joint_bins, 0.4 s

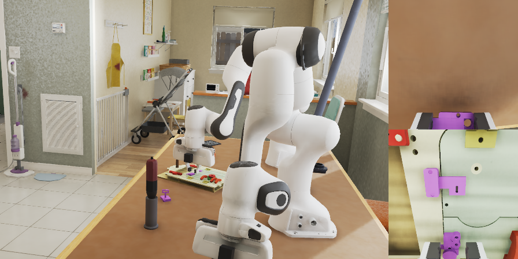R joints 56 29 -12 128 15 24 -35, 458 5 46, 0 0 -100, -92 39 0, 25. L joints -59 24 -13 151 -37 -8 -138, 242 754 31, 7 20 -98, -96 27 -1, 40. Camera 208 1623 590, 15 -96 -22, -99 -16 4

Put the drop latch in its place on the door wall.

121 97 131 139 143 133 134 92 56 87 221 135 176 180 114 94
